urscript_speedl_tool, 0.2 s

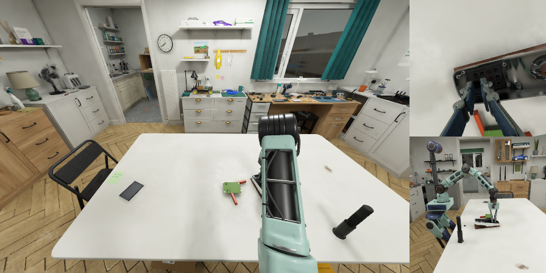R 352 671 565, 0 100 0, 18 0 -98, 15. Base. Head 1 33. Camera 725, 0 54 84, 100 0 0

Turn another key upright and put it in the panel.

speedl(in_tool([-0.001, 0.000, 0.018, 0.00, 0.00, 0.00]), a=5)
rq_move(238)
set_base([0.000, 0.000, 0.00])
set_head([0.00, 0.00])
